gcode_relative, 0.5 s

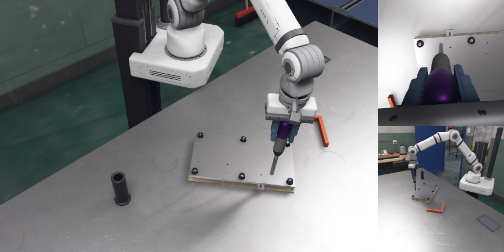R 478 -469 977, -1 -1 -100, -98 -21 1, 34. Base. Camera 449 -1152 1651, -22 67 -71, 95 31 0

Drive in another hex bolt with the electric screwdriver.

G91 G1 X28.2 Y5.1 Z-2.5 A0.0 B0.0 C0.0 S0.4
